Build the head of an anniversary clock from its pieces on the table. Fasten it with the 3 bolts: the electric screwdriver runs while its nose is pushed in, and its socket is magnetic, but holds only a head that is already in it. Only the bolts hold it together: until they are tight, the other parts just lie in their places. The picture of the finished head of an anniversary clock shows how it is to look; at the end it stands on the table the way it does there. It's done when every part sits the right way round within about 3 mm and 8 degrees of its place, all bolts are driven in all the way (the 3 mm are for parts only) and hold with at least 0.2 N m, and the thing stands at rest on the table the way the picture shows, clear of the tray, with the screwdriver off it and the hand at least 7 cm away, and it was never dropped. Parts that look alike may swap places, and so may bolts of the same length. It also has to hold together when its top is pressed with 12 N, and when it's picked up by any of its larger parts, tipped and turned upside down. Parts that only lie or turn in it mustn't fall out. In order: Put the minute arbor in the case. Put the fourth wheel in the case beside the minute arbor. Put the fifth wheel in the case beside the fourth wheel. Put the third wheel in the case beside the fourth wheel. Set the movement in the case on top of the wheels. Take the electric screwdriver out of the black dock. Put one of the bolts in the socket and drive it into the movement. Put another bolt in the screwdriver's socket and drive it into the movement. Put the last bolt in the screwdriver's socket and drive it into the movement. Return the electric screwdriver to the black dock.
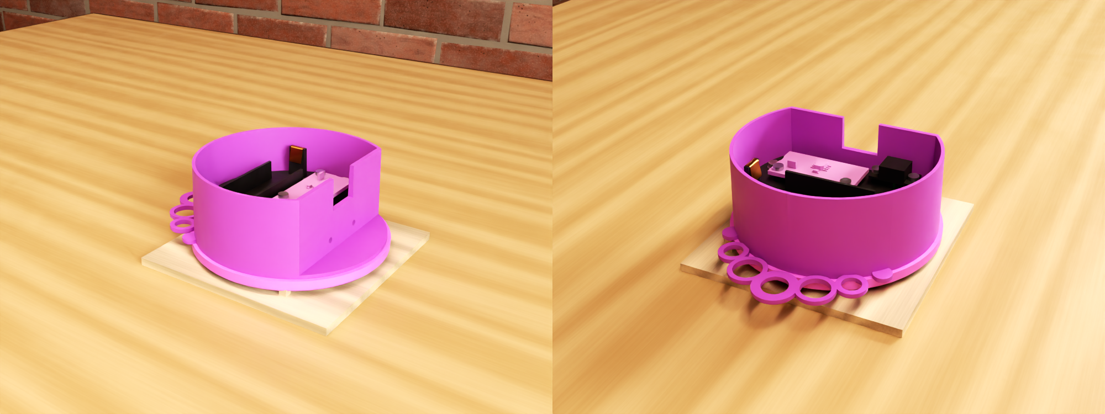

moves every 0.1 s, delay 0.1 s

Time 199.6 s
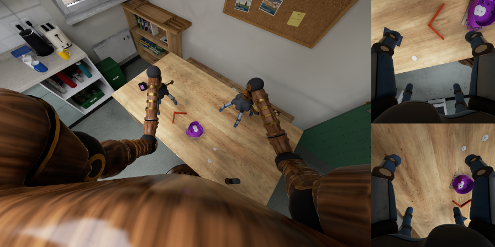C564 R592696365499600499402499519196t500390679i609500679m500609679r391500679e620648266 L453699392500600500598500481195t500610679i610500679m500390679r390500679e447664294

R499499499 L499499499
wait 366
B500501499
B500506494
B501515486
L498500499 B501526476
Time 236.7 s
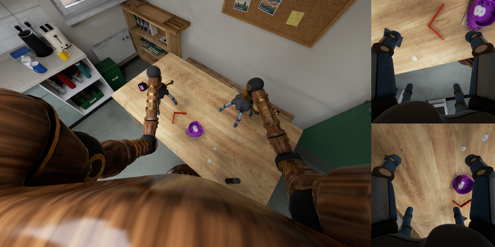C564 R591696365499600499402499519196t500390679i609500679m500609679r391500679e619648267 L453699392500600500598500481195t500610679i610500679m500390679r390500679e446664294

B502536468
B502545460
B503552453
B504557448
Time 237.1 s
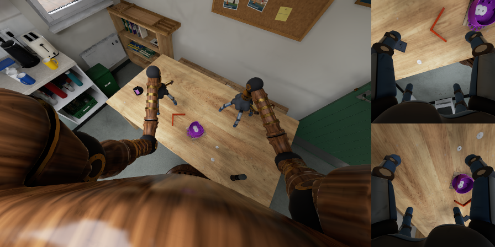C564 R591696365499600500402499519196t500390679i609500679m500609679r391500679e619648267 L453699393500600500598500481195t500610679i610500679m500390679r390500679e446664294

B504561444
B504563441
B505564441
B505563443
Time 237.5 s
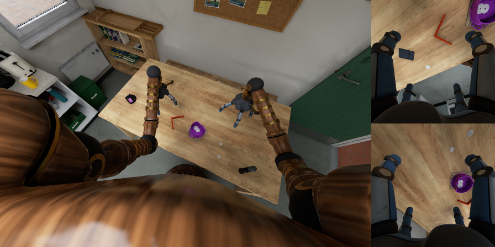C564 R592696365499600500402499519196t500390679i609500679m500609679r391500679e619648267 L454699393500600500598500481195t500610679i610500679m500390679r390500679e447664295

B504560445
B504555449
B503548455
B502541462
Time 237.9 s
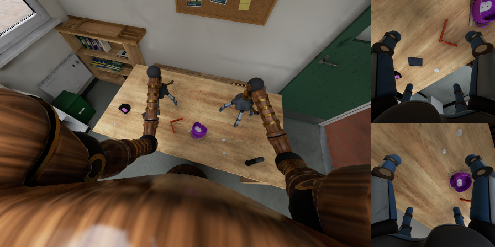C564 R592696365500600500402500519196t500390679i609500679m500609679r391500679e623648268 L454700393500600500598500481195t500610679i610500679m500390679r390500679e449664293

B502532470
B501522479
B500511489
hold
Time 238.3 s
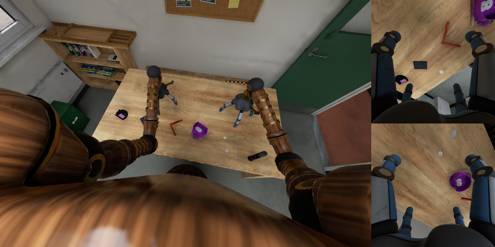C565 R593696365500600499402500519196t500390679i609500679m500609679r391500679e621648266 L454700392500600500598500481195t500610679i610500679m500390679r390500679e448664294

hold
hold
hold
hold
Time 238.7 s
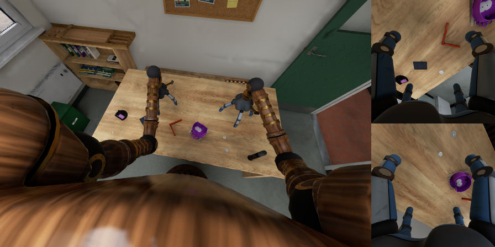C564 R592696365499600500402499519196t500390679i609500679m500609679r391500679e619648267 L453699392500600500598500481195t500610679i610500679m500390679r390500679e446664294

hold
hold
hold
hold
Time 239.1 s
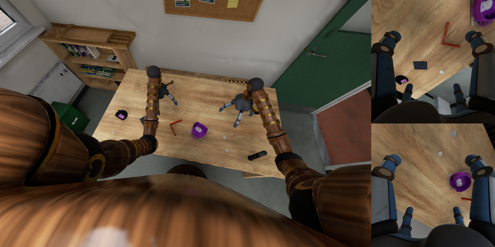C564 R592696365499600499402500519196t500390679i609500679m500609679r391500679e620648266 L454699392500600500598500481195t500610679i610500679m500390679r390500679e447664294

hold
hold
hold
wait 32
L498499500500501500500
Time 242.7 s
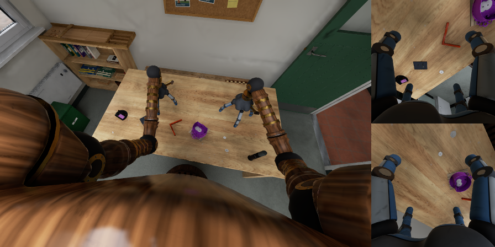C564 R592696365499600499402499519196t500390679i609500679m500609679r391500679e620648266 L453699392500600500598500481195t500610679i610500679m500390679r390500679e447664294

L498498502501502500500
L497498503501503499500
L496498503501504499500
L495497504501505499500
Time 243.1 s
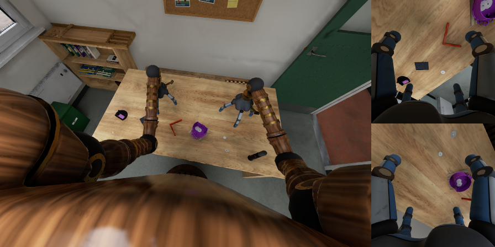C564 R592696365499600499402499519196t500390679i609500679m500609679r391500679e619648266 L453699394501600501597499477195t500610679i610500679m500390679r390500679e446663295

L495496506501506500500e495497508
L494496507501507500500
L493496507502508499500
L493496507502509499500e493497507
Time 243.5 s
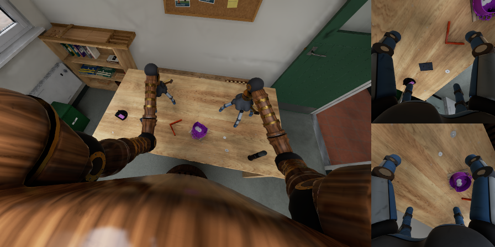C564 R592696365499600500402499519196t500390679i609500679m500609679r391500679e620648266 L450698397502600503594499467195t500610679i610500679m500390679r390500679e445663297

L491495508502509499500
L489495509503510499500
L489495510503511499500e490496509
L488495510503511500500
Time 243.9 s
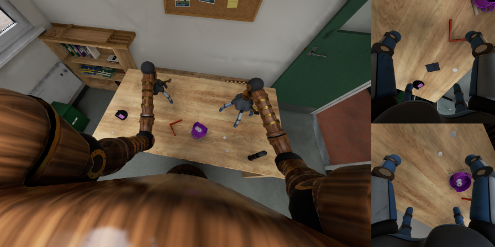C564 R592696365499600500402499519196t500390679i609500679m500609679r391500679e620648266 L446696402504600506588499452195t500610679i610500679m500390679r390500679e441662300

L486494510503512500500e488496510
L485494511503513500500
L482494511503513501500e485494510
L482494510503514501500
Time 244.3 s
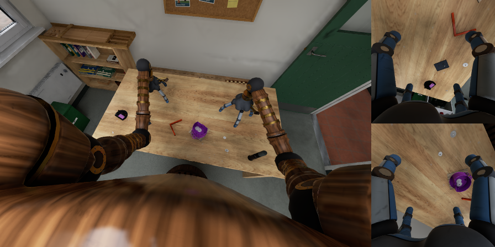C564 R592696365499600500402499519196t500390679i609500679m500609679r391500679e620648266 L440693407504600509577502436195t500610679i610500679m500390679r390500679e435660303

L480495510503514501500e483495508
L479494510503514501500
L476494509503515501500e481494508
L475495508503516502500
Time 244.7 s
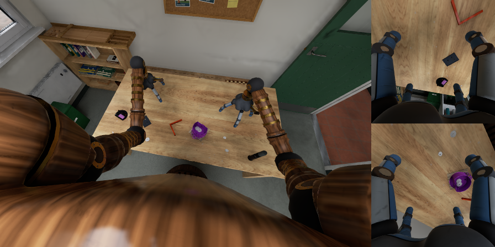C564 R592696365499600500402499519196t500390679i609500679m500609679r391500679e620648266 L431691412505599512560506421195t500610679i610500679m500390679r390500679e428658305

L473496507503516502500e479494505
L473496506503516502500e477493504
L470496504503516503500e477493503
L470497503502516503500e477493503
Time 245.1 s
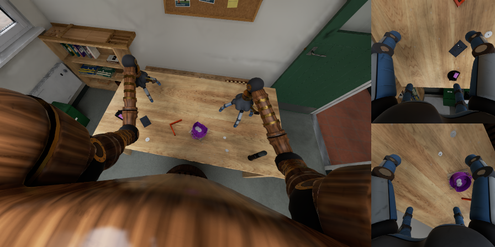C564 R592696365499600500402499519196t500390679i609500679m500609679r391500679e620648266 L419690415505599515538512408195t500610679i610500679m500390679r390500679e419656306

L468499501502516503500
L467499500502516503500e476493500
L466499499502517504500e473492499
L464500496501517504500e474492497
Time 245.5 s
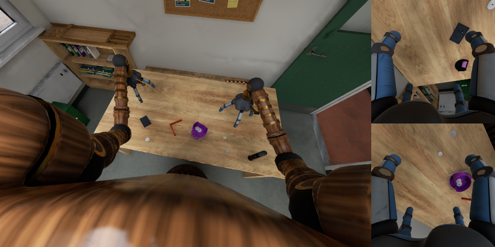C564 R592696365499600500402499519196t500390679i609500679m500609679r391500679e620648266 L404690416503599516513516402195t500610679i610500679m500390679r390500679e409653305

L465501494500516503500e476492496
L464502492500516504500e475492495
L464504490500516504500e476493493
L463504488500515503500e476493491
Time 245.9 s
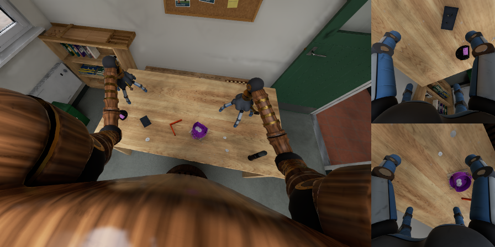C564 R592696365499600499402499519196t500390679i609500679m500609679r391500679e620648266 L389692413502599516487516402195t500610679i610500679m500390679r390500679e398651302

L463505486499515503500e476492490
L464505484499515504500e477492489
L464506483499514504500e478493488
L465507481498514503500e478493487
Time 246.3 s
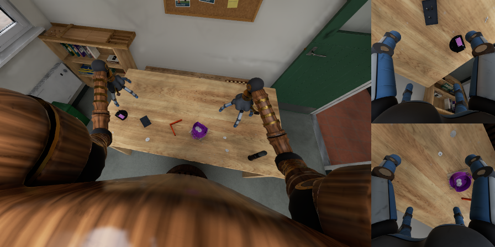C564 R592696365499600500402500519196t500390679i609500679m500609679r391500679e620648266 L373695407500599514464513408195t500610679i610500679m500390679r390500679e389648296

L466507479498514502500e479492487
L466508477498513502500e481493485
L467509476498513502500e482493485
L469508475498512502500e482493485
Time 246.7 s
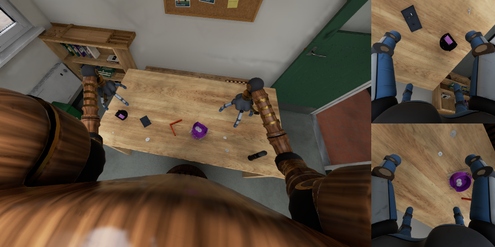C564 R592696365499600499402500519196t500390679i609500679m500609679r391500679e620648266 L359698399500599512447510416195t500610679i610500679m500390679r390500679e382646290

L471508474498511502500
L472509473497511502500e485494485
L474509473497511501500
L475508473497510501500e486493485
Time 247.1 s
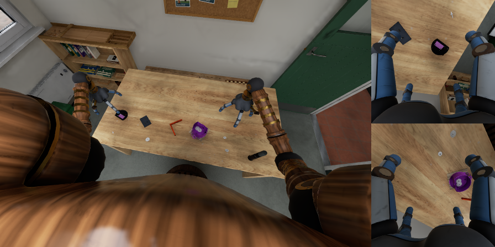C564 R592696365499600500402500519196t500390679i609500679m500609679r391500679e620648267 L345703387499600508431505428195t500610679i610500679m500390679r390500679e374644281

L478508473498509500500
L478508473498508500500e488493485
L481508474497508500500
L483507475497508501500e490494487
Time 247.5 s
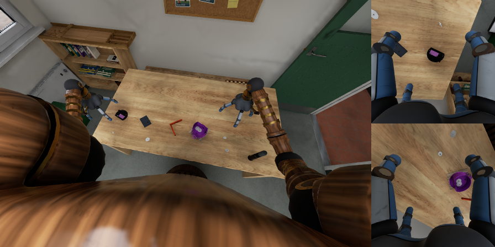C564 R592696365499600500402500519196t500390679i609500679m500609679r391500679e620648267 L335708376500600505422502437195t500610679i610500679m500390679r390500679e369642273

L485507476498507500500
L485506477499506500500
L488505479498505500500e494495490
L490504482498505500500
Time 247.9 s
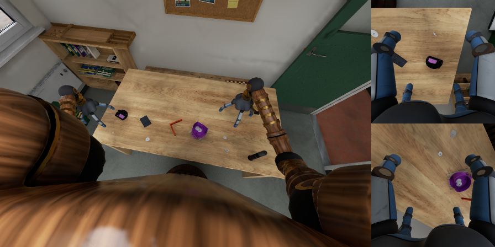C564 R592696365499600499402500519196t500390679i609500679m500609679r391500679e621648267 L329711366500600502416501445195t500610679i610500679m500390679r390500679e367640267

L491504483499504500500
L493504485499503499500e496497494
L495503487499503500500
L496501490499502500500
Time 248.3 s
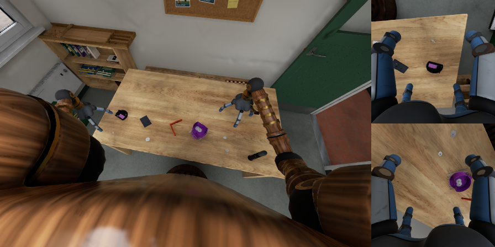C564 R592696365499600499402500519196t500390679i609500679m500609679r391500679e621648267 L325713360500600500413500451195t500610679i610500679m500390679r390500679e366639263

L497500493499501500500
L498500495
hold
hold
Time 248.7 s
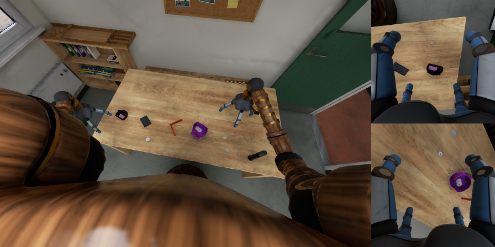C564 R592696365499600499402500519196t500390679i609500679m500609679r391500679e621648267 L324714358500600499413500451195t500610679i610500679m500390679r390500679e365639263

L501498499
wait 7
L501498499
Re502504504 Le496503500
R501499499
Re502507505 Le497507500
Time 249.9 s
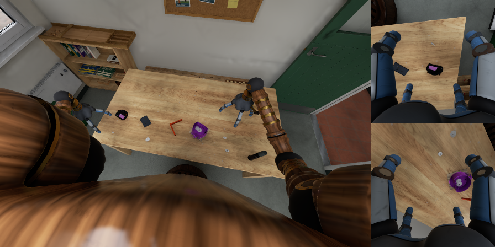C564 R592695365500600500402500519196t500390679i609500679m500609679r391500679e621647267 L324713359500600500413500451195t500610679i610500679m500390679r390500679e365639262

R501498499
Re503508505 Le497509501
Re504509506 Le496510501
Re503511507 Le496512501
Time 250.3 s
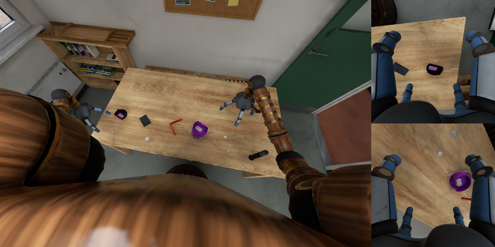C564 R592690365500600500402500519196t500390679i609500679m500609679r391500679e622647269 L324708359500600500413500451195t500610679i610500679m500390679r390500679e363638262

Re503509507 Le496510501
Re504510507 Le495511501
Re504511508 L500498498e495512501
Re504512508 Le495512501
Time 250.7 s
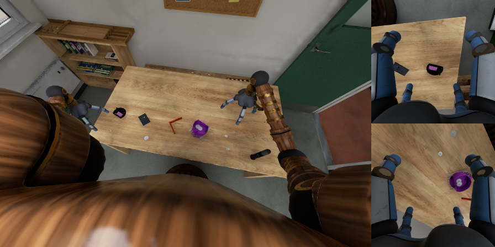C564 R592683365500600500402500519196t500390679i609500679m500609679r391500679e624645271 L324701359500600499413500451195t500610679i610500679m500390679r390500679e362637261

Re504512509 Le494513502
Re508509509 Le494514502
Re513505510 Le494514503
Re517502510 Le494514503
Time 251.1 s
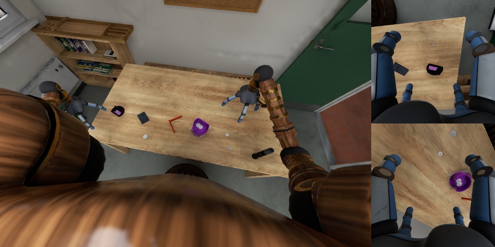C564 R592674365500600500402500519196t500390679i609500679m500609679r391500679e627641274 L324692358500600500413500451195t500610679i610500679m500390679r390500679e360635261

Re518501510 Le493514503
Re517501511 Le493515503
Re516502511 Le493515503
Re515502510 Le493515504
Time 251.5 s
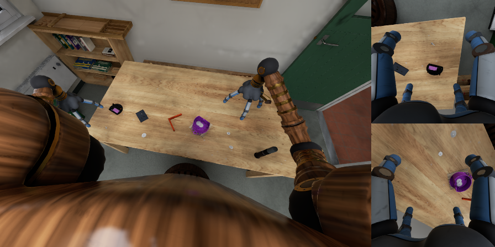C564 R592666365500600500402500519196t500390679i609500679m500609679r391500679e633633277 L324684359500600500413500451195t500610679i610500679m500390679r390500679e357631261

Re514501510 Le493515504
Re513502510 Le493515504
Re512502510 Le493514504
Re511502510 Le492514505
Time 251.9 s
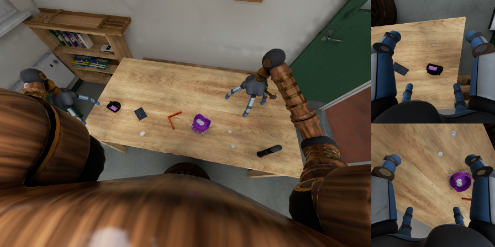C564 R592655365500600500402500519196t500390679i609500679m500609679r391500679e641623281 L324672358500600500413500451195t500610679i610500679m500390679r390500679e354628262

Re511502510 Le493514505
Re510502509 Le493514505
Re509502509 Le493513505
Re508502508 Le493512505
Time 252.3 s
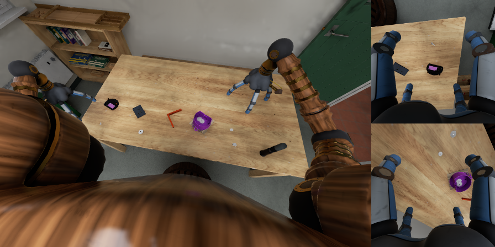C564 R592645365500600500402500519196t500390679i609500679m500609679r391500679e645614284 L324662359500600500413500451195t500610679i610500679m500390679r390500679e351624263

Re507502508 Le494512505
Le494511505
Re506501507 Le494510505
hold
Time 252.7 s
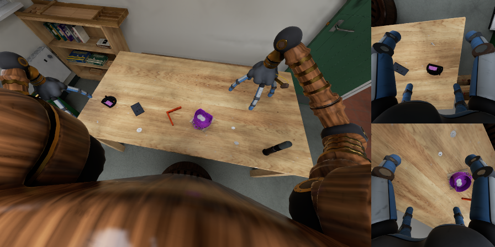C564 R592635365500600500402500519196t500390679i609500679m500609679r391500679e648606287 L324653359500600500413500451195t500610679i610500679m500390679r390500679e349620264

Re505500506 L501499499e492504502
Re505502506 Le490503501
Le490504501
hold
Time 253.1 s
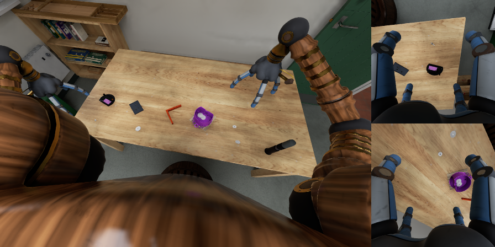C564 R592628365500600499402500519196t500390679i609500679m500609679r391500679e650599289 L324646359500600499413500451195t500610679i610500679m500390679r390500679e345615264

R501500499e503500504 L501499499e493501501
hold
Le494502501
L501499499
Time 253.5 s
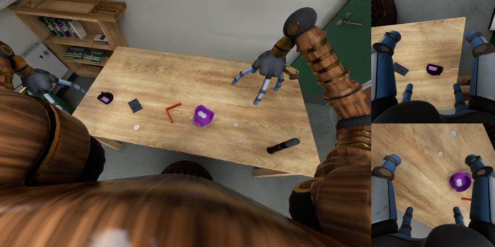C564 R592624365500600499402500519196t500390679i609500679m500609679r391500679e651595289 L324642358500600499413500451195t500610679i610500679m500390679r390500679e344611264

hold
Re502497502
R501501498
hold
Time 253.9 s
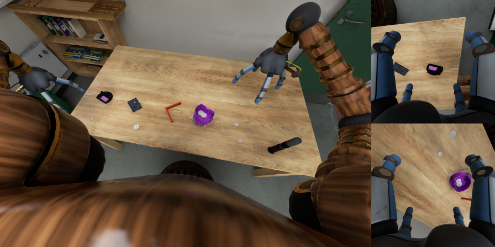C564 R593621365500600499402500519196t500390679i609500679m500609679r391500679e652592290 L324639359500600499413500451195t500610679i610500679m500390679r390500679e342608264

hold
hold
hold
hold
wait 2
